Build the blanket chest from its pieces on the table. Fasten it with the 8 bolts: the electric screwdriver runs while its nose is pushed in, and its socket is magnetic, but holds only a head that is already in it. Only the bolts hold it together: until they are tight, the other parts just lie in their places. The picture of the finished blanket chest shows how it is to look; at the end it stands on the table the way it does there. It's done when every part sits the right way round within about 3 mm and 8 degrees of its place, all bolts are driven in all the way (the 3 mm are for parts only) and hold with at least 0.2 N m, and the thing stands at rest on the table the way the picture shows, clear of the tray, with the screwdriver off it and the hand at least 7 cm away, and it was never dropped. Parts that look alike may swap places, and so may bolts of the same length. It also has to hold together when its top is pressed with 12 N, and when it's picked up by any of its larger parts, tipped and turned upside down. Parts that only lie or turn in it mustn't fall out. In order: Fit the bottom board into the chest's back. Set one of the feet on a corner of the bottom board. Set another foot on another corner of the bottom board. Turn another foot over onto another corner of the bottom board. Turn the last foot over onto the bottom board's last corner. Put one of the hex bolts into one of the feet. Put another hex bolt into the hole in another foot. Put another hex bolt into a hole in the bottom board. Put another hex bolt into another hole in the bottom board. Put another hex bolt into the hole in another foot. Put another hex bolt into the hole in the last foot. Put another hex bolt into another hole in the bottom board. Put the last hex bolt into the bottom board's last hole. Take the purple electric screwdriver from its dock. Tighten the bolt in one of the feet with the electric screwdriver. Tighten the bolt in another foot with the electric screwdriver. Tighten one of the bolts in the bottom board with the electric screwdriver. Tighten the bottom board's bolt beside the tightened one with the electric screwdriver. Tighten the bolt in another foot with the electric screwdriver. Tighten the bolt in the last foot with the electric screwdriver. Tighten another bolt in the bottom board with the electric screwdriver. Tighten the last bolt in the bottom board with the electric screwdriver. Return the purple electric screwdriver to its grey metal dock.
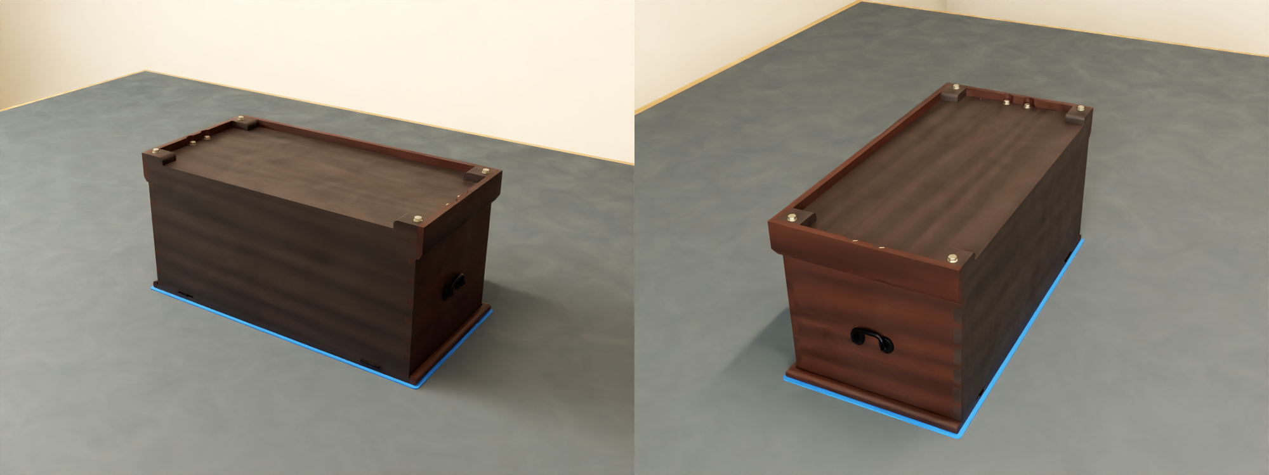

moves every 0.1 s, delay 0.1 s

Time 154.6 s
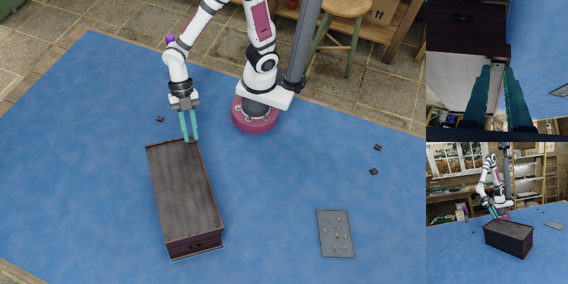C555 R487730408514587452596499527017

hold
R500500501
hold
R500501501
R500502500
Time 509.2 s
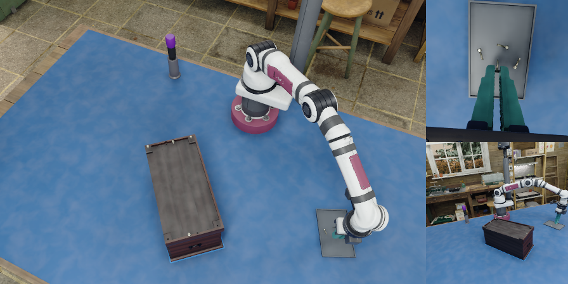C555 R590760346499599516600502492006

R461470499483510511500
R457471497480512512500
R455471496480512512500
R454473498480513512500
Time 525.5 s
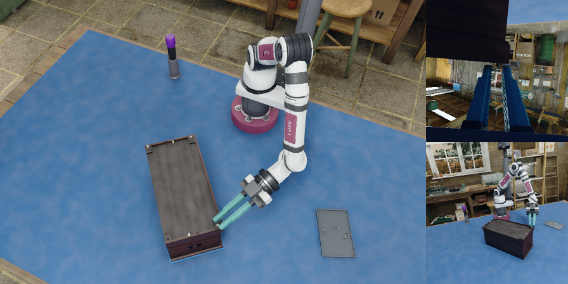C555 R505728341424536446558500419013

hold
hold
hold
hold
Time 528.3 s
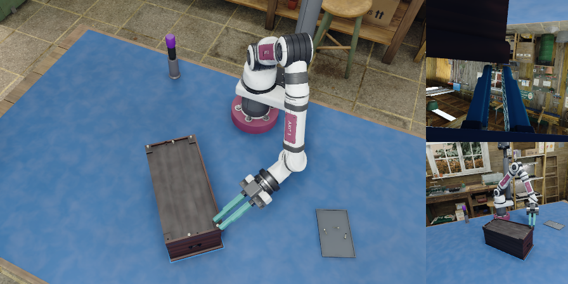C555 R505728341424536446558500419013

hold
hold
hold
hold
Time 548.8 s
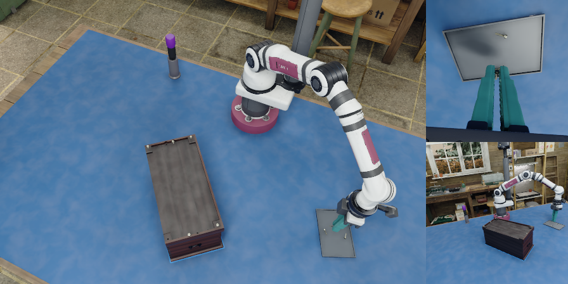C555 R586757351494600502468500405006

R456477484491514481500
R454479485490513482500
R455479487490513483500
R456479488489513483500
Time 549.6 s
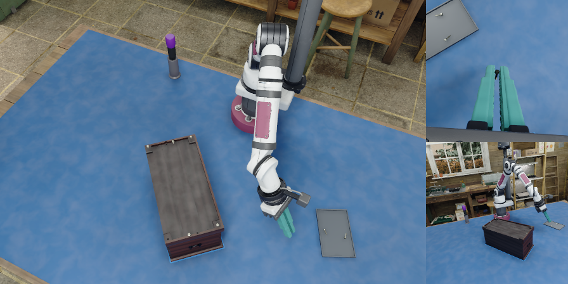C555 R549738339540584465434500425006

R451482491485513487500
R449483492484513487500
R448484493483512487500
R449485493483512488500
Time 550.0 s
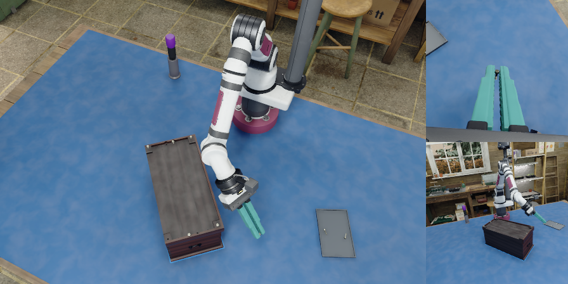C555 R530731335547567443423499436006

R450485493483513490500
R450485494484512491500
R450487495486510493500
R451489496490507496500
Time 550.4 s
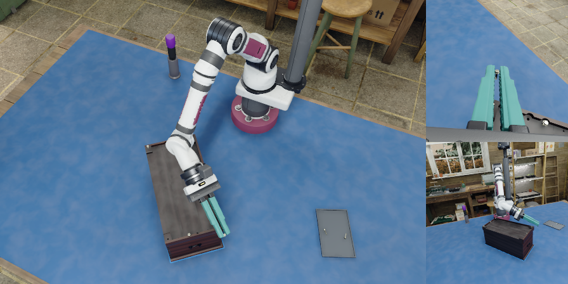C555 R505724332543540419412499453006

R452490499495503498500
R456493501
R460498501
R467503501500501500500
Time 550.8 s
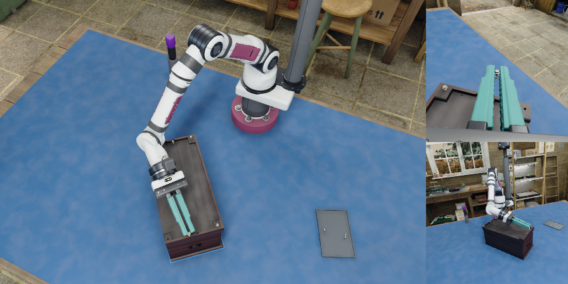C555 R484720332541533415410499456006

R475509502
R485512501
R494513500
R499511499
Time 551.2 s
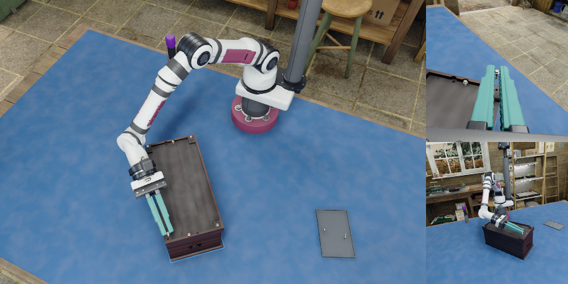C555 R475724332540533415410499457006

hold
hold
hold
hold
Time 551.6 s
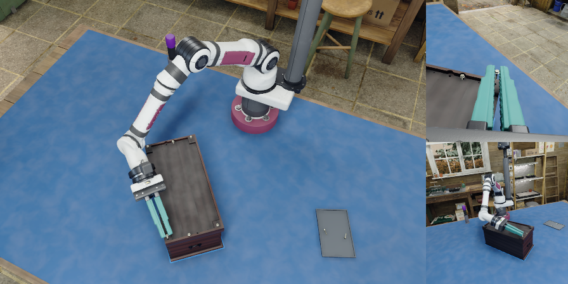C555 R475726332540533415410499457006

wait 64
R500502500
R499504501
R498505501
R499505501
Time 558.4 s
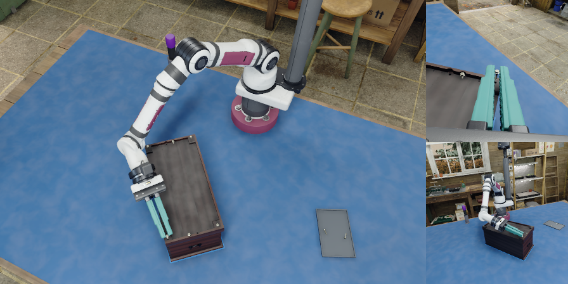C555 R475727333540533415410499457006

R500504500
R500503500
R500502500
hold
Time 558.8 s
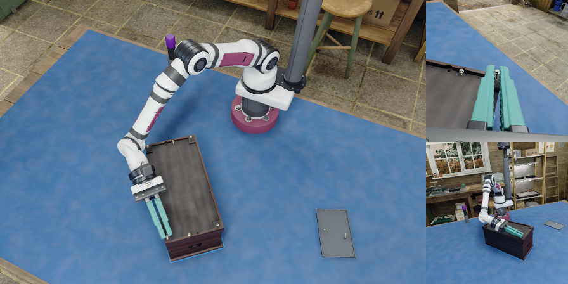C555 R474728333540533415410498457006

R500501500
R500501499
hold
R501502500
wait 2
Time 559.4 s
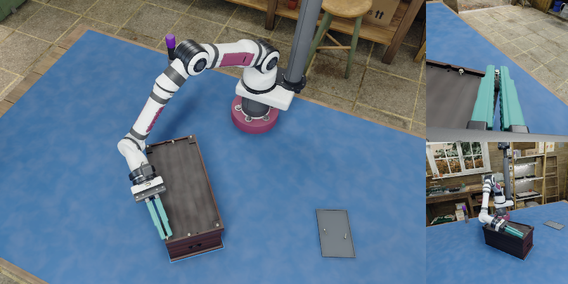C555 R474728332540532414410498457006

R501501501
R500501502
R499501501
hold
hold
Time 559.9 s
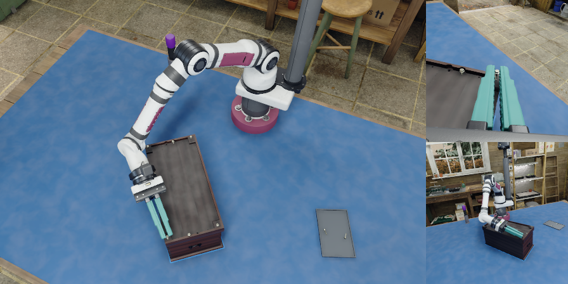C555 R475729333540533415410499457006

R500502500
hold
R500502500
hold
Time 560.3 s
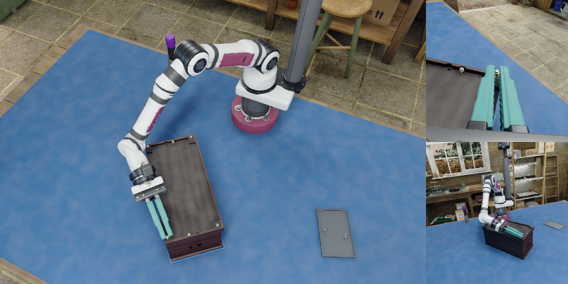C555 R475729333540533415410499457006

hold
hold
hold
hold
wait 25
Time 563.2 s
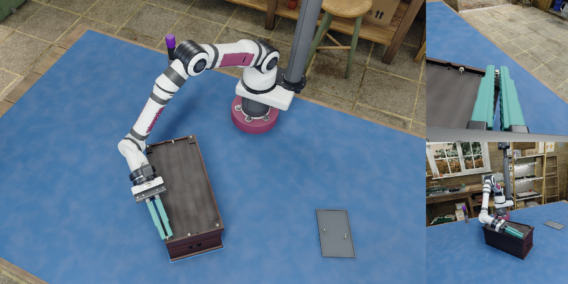C555 R475729333540533415410499457006

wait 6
R500501500
R500502500500500500514
R500502500500500500507
hold
hold
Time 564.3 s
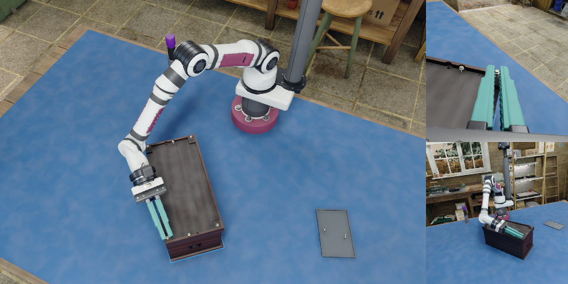C555 R475730333540533415410499457006

hold
hold
hold
hold
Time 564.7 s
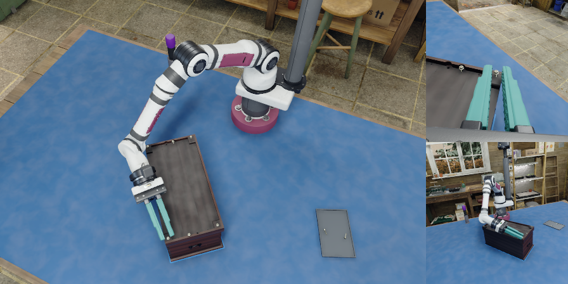C555 R475730333540533415410499457013

hold
hold
hold
hold
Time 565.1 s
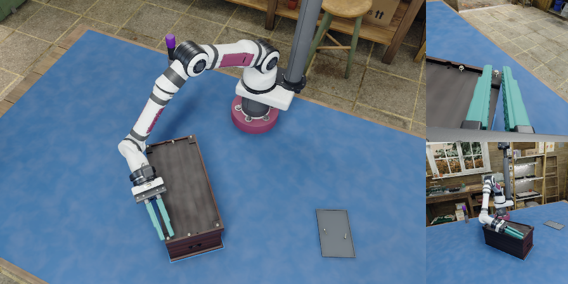C555 R475730333540533415410499457013

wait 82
R500494500
R501486500500500500503
R511483496500497502500
R526485490500493504500
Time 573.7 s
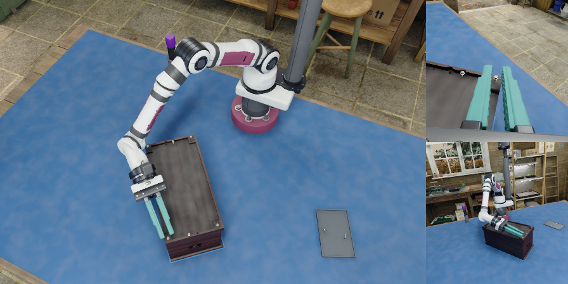C555 R476725332541534415410497456016

R538491487500487508496
R545498486500480513500
R548503486500476515500
R549505488500476516506
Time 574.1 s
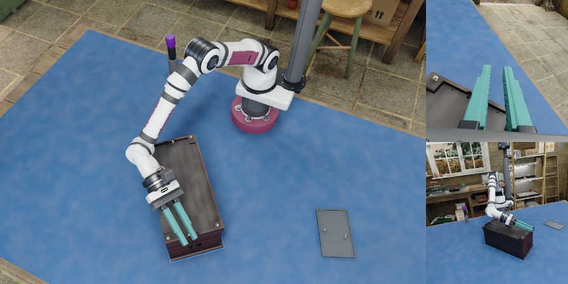C555 R495724326555542428427484434012

R550507491500476516500
R550509494500476515500
R550511496500477515500
R549512498500478515500
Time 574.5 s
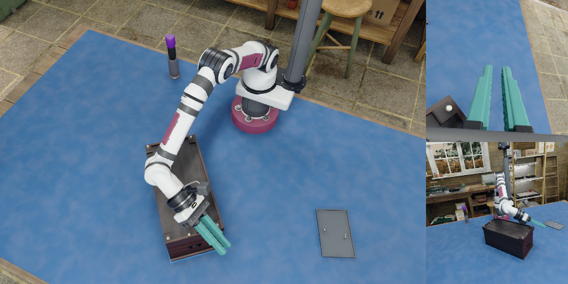C555 R514727324565554447455471416012

R549513499500478514500
R549513501501478514500
R549513503500478514500
R548514505500478514500
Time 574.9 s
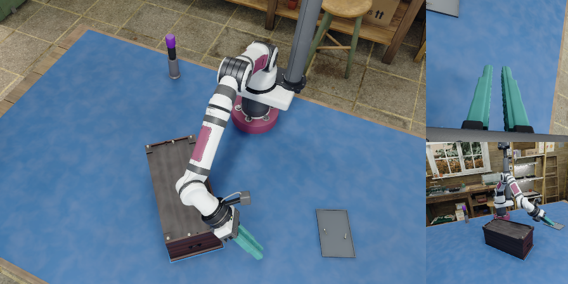C555 R538733324564571471496465406012

R548516507500478514500
R548516508500478514500
R547516510500478514500
R545515512500478514500
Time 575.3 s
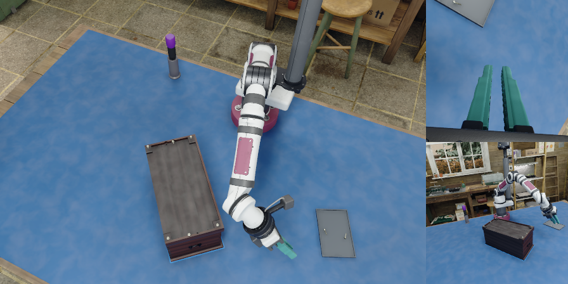C555 R558740328554584491534468412012

R544516514500479514500
R543517515500479514500
R543517517500478515500
R542517518500477515500
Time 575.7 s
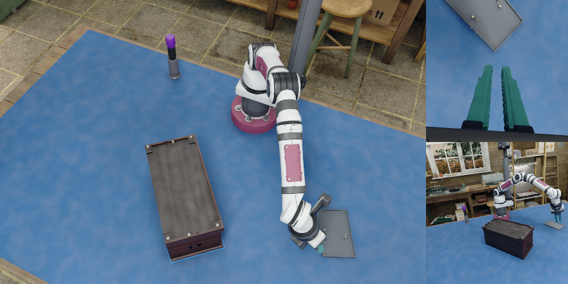C555 R574747333537593503563477425012

R540518518500477514500
R537518517501479513500
R532517516500483511500
R527517515500487509500
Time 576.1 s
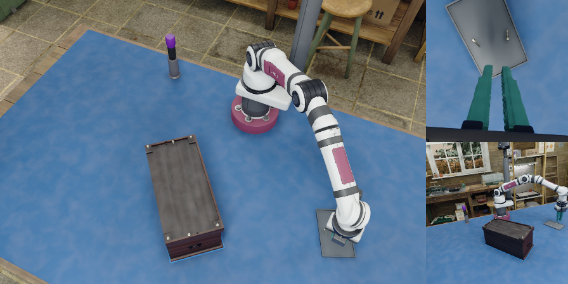C555 R592755342512598512588495452012

R520518512500492505500
R513518508500496502500
R507516504
R503513502
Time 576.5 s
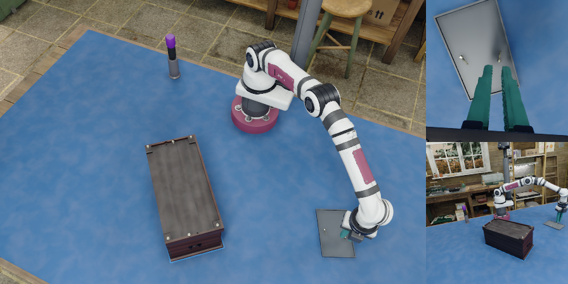C555 R599763345505599513591500459012

R501508501500500500500
R500503500
hold
hold
hold
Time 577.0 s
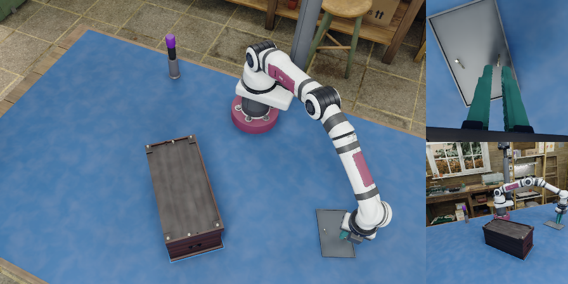C555 R599765346505599513591500459012

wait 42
R500503500
R501506501
R501507501
R500507500
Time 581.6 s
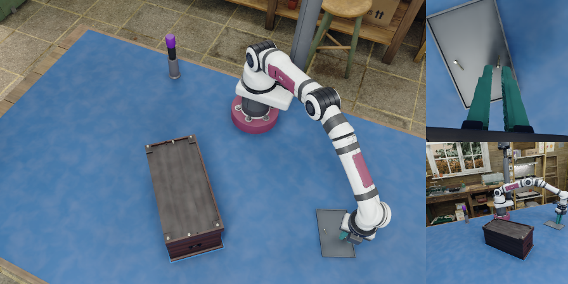C555 R599767346505599513591500460012

R500506499
R500504500
R500502500
R500501500
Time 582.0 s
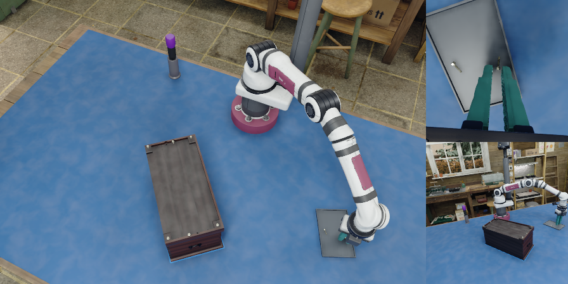C555 R599769346505599513591500460012

R500501500
R500501500
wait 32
R500501500500500500488
hold
R500501499
hold
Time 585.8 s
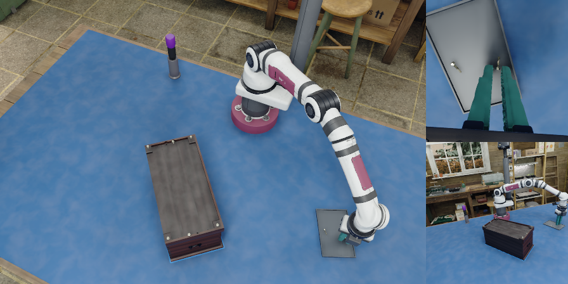C555 R599769346506599513591500459006

hold
hold
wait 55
R500493500
R498484499
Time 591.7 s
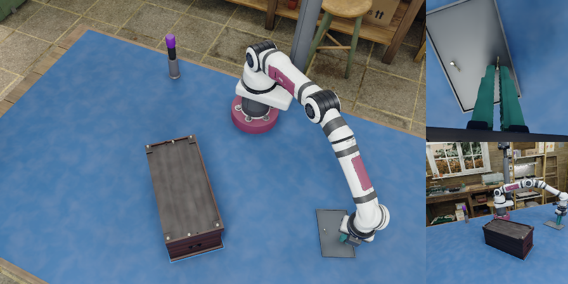C555 R599768345506599513591500459006

R489476494497501502500
R478473489492502506500
R468472485487504510500
R461472484483505512500
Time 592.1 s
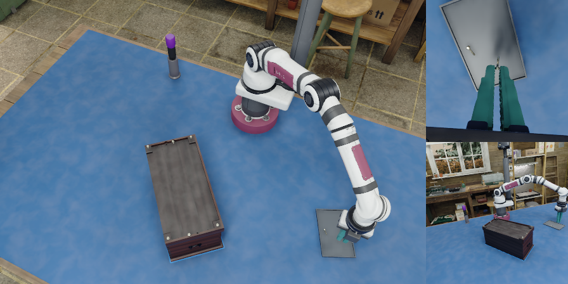C555 R591757341499600502590502456006

R457473485482505514500
R456474486482505514500
R456475487482505514500
R456476487482505514500
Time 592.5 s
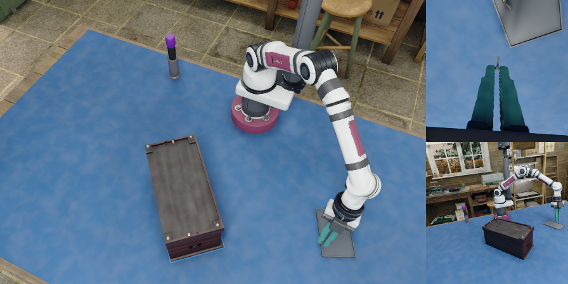C555 R572746335480595476586505449006

R455478489482505514500
R453479491482505513500
R453480493483505513500
R453481494483505513500
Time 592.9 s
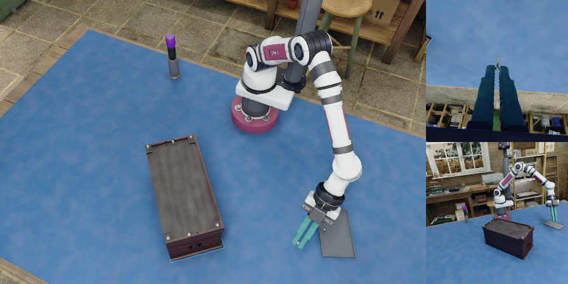C555 R552737331461581455581506441006

R452481495483505513500
R451481498483506513500
R452481501482506513500
R452482502482505513500
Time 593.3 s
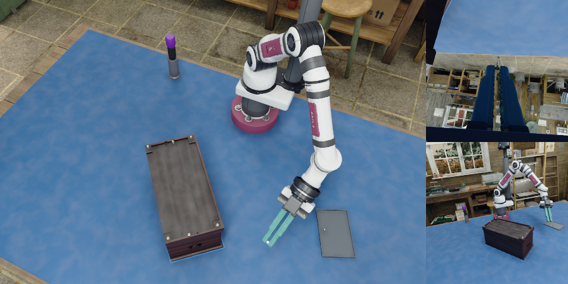C555 R534729330447562442576505435006

R451483504484505512500
R451484506487504510500
R452486508491503507500
R453489510
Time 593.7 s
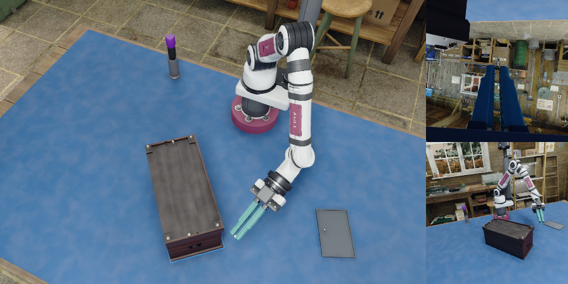C555 R513722332436540434572501431006

R457494511
R463498511
R471504509
R480510506
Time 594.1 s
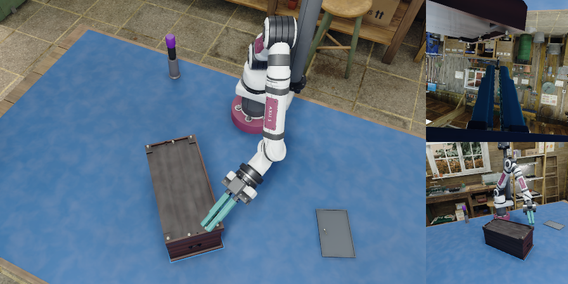C555 R496720336435537434571501430006

R489513503
R496513501
R499508500
hold
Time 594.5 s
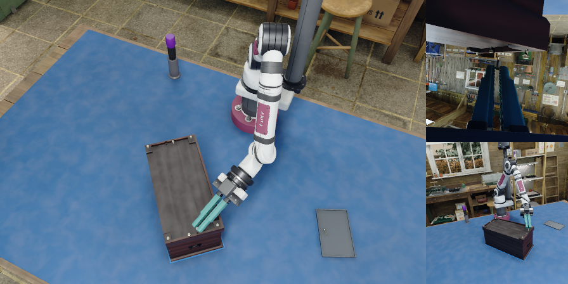C555 R492725337434537434571501430006

hold
R500500500
hold
hold
R500500500499500500500
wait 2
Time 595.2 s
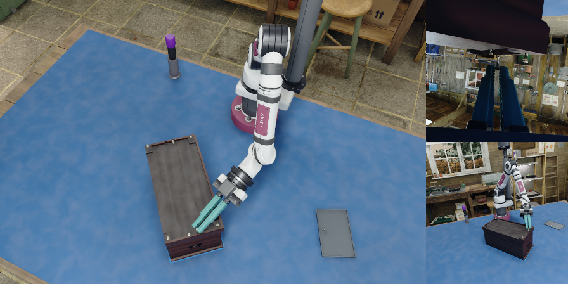C555 R492725337434537434571501430006

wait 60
R500502500498500503500
R500505501495500506500
R500505501495500505500
R500504500
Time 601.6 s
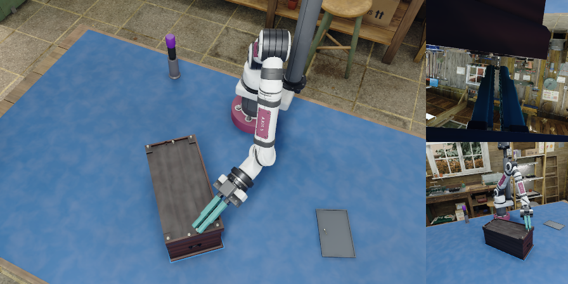C555 R492726337433530433571501430006

R500503500500500501500
R500502500
R500502500
hold
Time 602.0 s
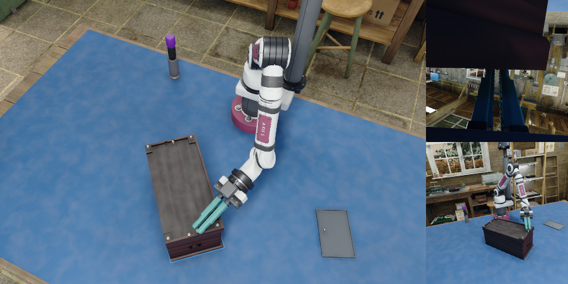C555 R492727337432529432571502430006

R500501499
hold
hold
R501500500
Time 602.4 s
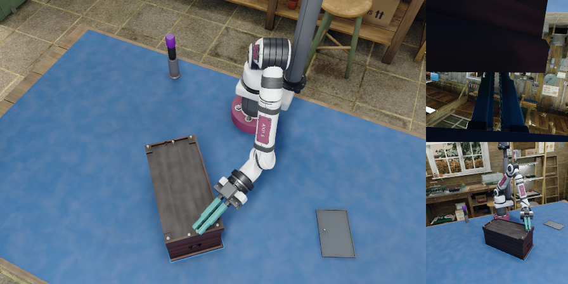C555 R492728337432529432571502430006

R501500501
hold
R500500501
hold
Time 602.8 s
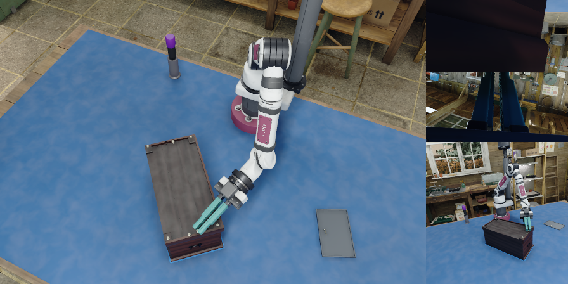C555 R492728337432529432571502430006

R499501501
R499501500
hold
R500501500
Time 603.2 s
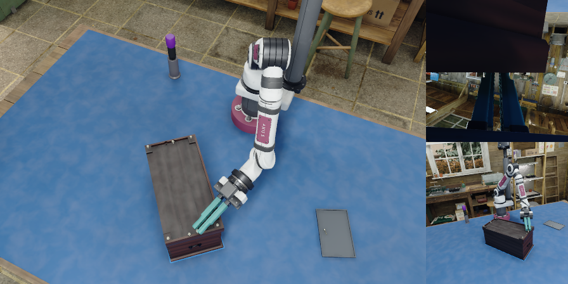C555 R492728337432529432571501430006

R501502500
hold
hold
hold
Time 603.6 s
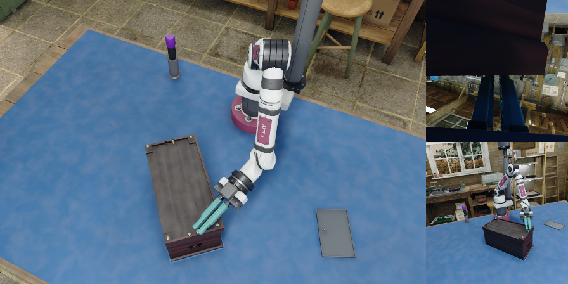C555 R492728337432529432571502430006

hold
hold
hold
hold
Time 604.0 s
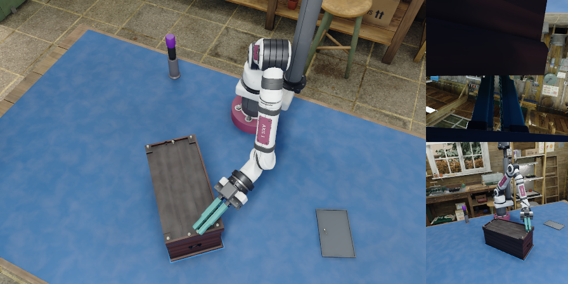C555 R492728337432529432571502430006

hold
hold
hold
hold
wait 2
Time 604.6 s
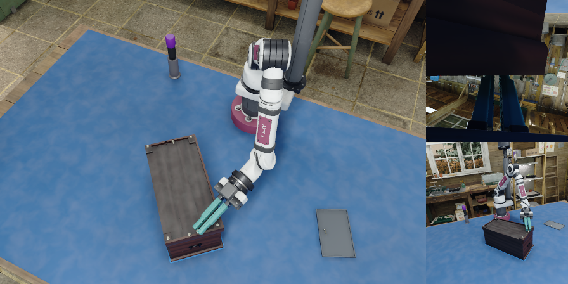C555 R492728337432529432571502430006

hold
hold
hold
hold
